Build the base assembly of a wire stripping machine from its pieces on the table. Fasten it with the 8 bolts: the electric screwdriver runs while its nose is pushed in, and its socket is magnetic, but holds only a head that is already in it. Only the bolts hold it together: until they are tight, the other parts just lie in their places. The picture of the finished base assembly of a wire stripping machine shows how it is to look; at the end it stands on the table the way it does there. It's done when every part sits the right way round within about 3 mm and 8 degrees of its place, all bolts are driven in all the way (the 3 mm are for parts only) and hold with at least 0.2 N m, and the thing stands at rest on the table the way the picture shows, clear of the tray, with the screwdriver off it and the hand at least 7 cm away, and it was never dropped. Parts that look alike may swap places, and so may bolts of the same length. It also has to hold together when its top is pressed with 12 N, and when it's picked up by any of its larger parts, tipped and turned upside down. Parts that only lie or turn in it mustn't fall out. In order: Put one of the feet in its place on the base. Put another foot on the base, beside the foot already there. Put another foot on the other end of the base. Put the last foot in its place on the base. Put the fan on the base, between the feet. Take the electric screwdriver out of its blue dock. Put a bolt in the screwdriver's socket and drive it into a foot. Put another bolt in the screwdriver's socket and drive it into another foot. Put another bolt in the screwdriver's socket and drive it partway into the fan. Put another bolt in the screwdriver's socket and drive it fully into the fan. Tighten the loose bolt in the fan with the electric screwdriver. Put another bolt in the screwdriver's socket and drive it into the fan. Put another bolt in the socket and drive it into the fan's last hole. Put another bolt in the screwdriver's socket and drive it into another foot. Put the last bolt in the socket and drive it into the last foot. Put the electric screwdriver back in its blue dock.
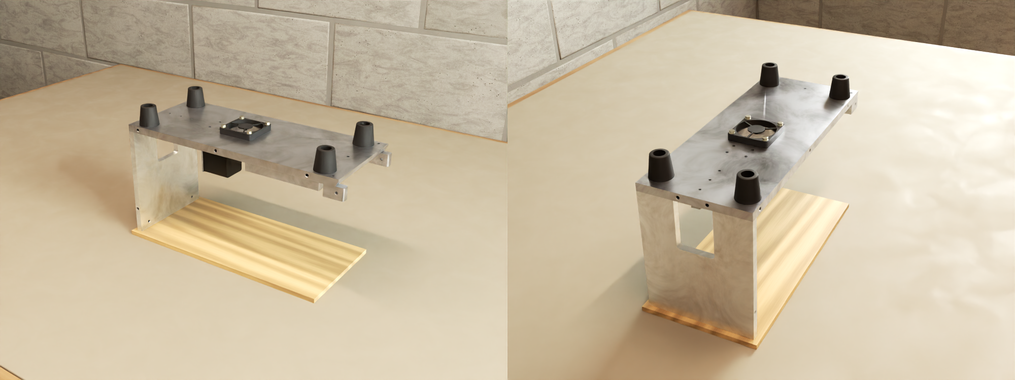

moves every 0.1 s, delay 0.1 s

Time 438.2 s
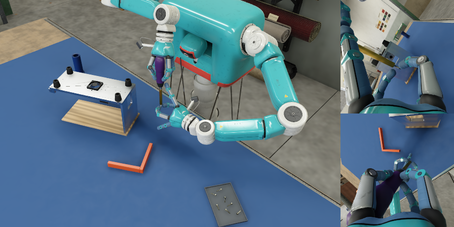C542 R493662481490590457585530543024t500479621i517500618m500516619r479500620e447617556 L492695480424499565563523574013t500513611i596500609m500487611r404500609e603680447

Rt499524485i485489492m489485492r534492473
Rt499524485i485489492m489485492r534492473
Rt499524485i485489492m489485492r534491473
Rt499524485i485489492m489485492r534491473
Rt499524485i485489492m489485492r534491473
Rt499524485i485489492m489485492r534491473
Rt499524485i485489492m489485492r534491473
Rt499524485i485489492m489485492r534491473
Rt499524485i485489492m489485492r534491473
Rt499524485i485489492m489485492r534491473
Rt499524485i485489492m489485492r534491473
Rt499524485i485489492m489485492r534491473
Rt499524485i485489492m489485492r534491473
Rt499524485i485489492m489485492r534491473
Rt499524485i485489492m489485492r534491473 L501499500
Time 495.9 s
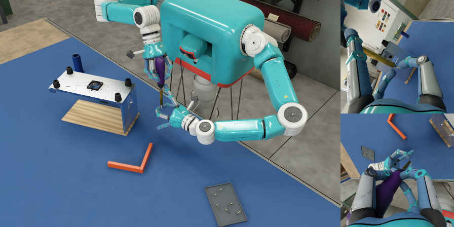C542 R492663482521589461535531589024t500478621i517500618m500516619r480500620e438632558 L492695480424500565563523574013t500513611i592500612m500487611r405500610e603680447

R500496501i474490482m502485491r527489483 L507498495
R498494502i474490482m502485491r527489483 L511498491
R495489503i474490482m502485491r527489483 L516497486498500500500
R491484505500502500500i474490482m502485491r527489483 L520497482495501500500t500498500m500502500r499500499
R485478508501504500500i474490482m502485491r527489483 L523498478491501500500t500499499m500502499
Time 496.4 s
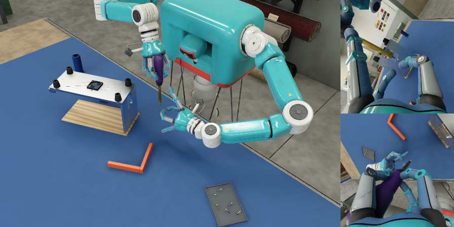C542 R490660483521589460536531588024t500478621i517500618m500516619r480500620e437631560 L499695473424502565564525573012t500513611i592500612m500487611r405500610e609676447

R479473511501507500500i474490482m502485491r527489483 L524498474486501499500t500496498i502500498m500506497r501500500
R473469513501510501500i474490481m502485491r527489482 L523499472481503499500t500494496i499500501m500509494r503500503
R468469515502512501500i474490481m502485491r527489482 L522500471477504499500i497500502r505500504
R464471517503515500500i474490482m502485491r527489483 L521501470475504499500t500496498i496500503m500506497r505500504
R462473519503517500500i474490482m502485491r526489483 L520500471474506498500t500503504i502500498m500495505r499500499
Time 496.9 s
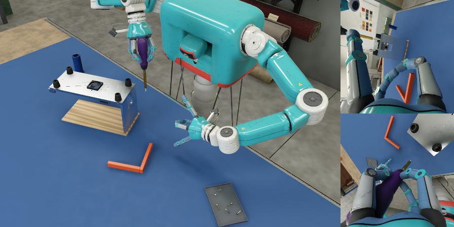C542 R473645490512591460553528580024t500478621i517500618m500516619r480500620e431622569 L511696457428528563567549555000t500507607i589500615m500496606r411500614e616662445

R460477520503517501500i474490481m502485491r527489482 L520500471474507498500i507500494r495500496
R459480520502517501500i474490481m502485491r527489482 L520499470475508498500r496500496
R458483520501518501500i474490482m502485491r527489482 L520500469475510497500r496500497
R456485520501518501500i474490482m503485491r527489482 L519500469475511497500i503500498r496500496
R455487520501518501500i474490482m503485491r527489482 L519501470476512496500
